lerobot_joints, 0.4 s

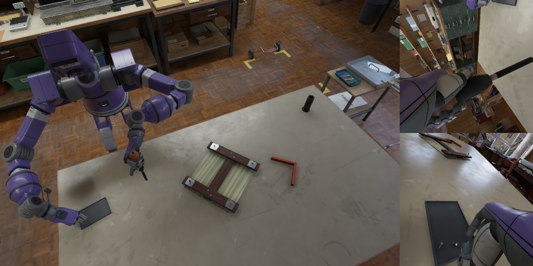R joints 80 47 -52 71 94 -64 -46, 576 -248 29, -9 6 -99, 56 83 0, 3, tips 18 34 106, 18 61 108, 7 43 74, -10 40 66. L joints 110 49 -73 119 28 -60 -17, 631 129 312, 87 37 -33, -36 93 8, 0, tips 65 -96 79, 21 -30 71, 5 -26 64, -11 -25 57. Torso joints 377. Base. Camera 1136 202 1119, -58 19 -79, 37 93 -5
{"right_j1.pos": 80.4, "right_j2.pos": 47.3, "right_j3.pos": -51.8, "right_j4.pos": 71.3, "right_j5.pos": 93.7, "right_j6.pos": -63.8, "right_j7.pos": -45.7, "right_grip.pos": 3, "right_thumb_x.pos": 17.7, "right_thumb_y.pos": 33.7, "right_thumb_z.pos": 106.0, "right_index_x.pos": 18.2, "right_index_y.pos": 60.8, "right_index_z.pos": 107.7, "right_middle_x.pos": 6.7, "right_middle_y.pos": 43.2, "right_middle_z.pos": 74.4, "right_ring_x.pos": -9.9, "right_ring_y.pos": 40.1, "right_ring_z.pos": 66.0, "left_j1.pos": 109.9, "left_j2.pos": 48.8, "left_j3.pos": -73.3, "left_j4.pos": 118.8, "left_j5.pos": 27.5, "left_j6.pos": -59.8, "left_j7.pos": -17.4, "left_grip.pos": 0, "left_thumb_x.pos": 65.0, "left_thumb_y.pos": -95.7, "left_thumb_z.pos": 79.0, "left_index_x.pos": 21.4, "left_index_y.pos": -29.5, "left_index_z.pos": 71.5, "left_middle_x.pos": 5.4, "left_middle_y.pos": -25.5, "left_middle_z.pos": 64.1, "left_ring_x.pos": -11.1, "left_ring_y.pos": -25.3, "left_ring_z.pos": 56.9, "t1.pos": 377.2, "forward.pos": 0.0, "left.pos": 0.0, "turn_left.pos": 0.0}

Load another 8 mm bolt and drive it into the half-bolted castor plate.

{"right_j1.pos": 76.3, "right_j2.pos": 50.0, "right_j3.pos": -52.6, "right_j4.pos": 79.2, "right_j5.pos": 87.9, "right_j6.pos": -56.1, "right_j7.pos": -32.6, "right_grip.pos": 0, "right_thumb_x.pos": 17.7, "right_thumb_y.pos": 39.3, "right_thumb_z.pos": 103.5, "right_index_x.pos": 18.7, "right_index_y.pos": 55.7, "right_index_z.pos": 105.2, "right_middle_x.pos": 6.7, "right_middle_y.pos": 43.2, "right_middle_z.pos": 69.6, "right_ring_x.pos": -9.9, "right_ring_y.pos": 40.2, "right_ring_z.pos": 61.3, "left_j1.pos": 110.0, "left_j2.pos": 48.8, "left_j3.pos": -73.2, "left_j4.pos": 118.8, "left_j5.pos": 28.0, "left_j6.pos": -59.9, "left_j7.pos": -17.4, "left_grip.pos": 0, "left_thumb_x.pos": 64.3, "left_thumb_y.pos": -96.3, "left_thumb_z.pos": 79.8, "left_index_x.pos": 21.4, "left_index_y.pos": -29.6, "left_index_z.pos": 68.6, "left_middle_x.pos": 5.7, "left_middle_y.pos": -28.9, "left_middle_z.pos": 60.6, "left_ring_x.pos": -11.6, "left_ring_y.pos": -27.4, "left_ring_z.pos": 53.1, "t1.pos": 377.2, "forward.pos": -0.1, "left.pos": 0.1, "turn_left.pos": 0.0}
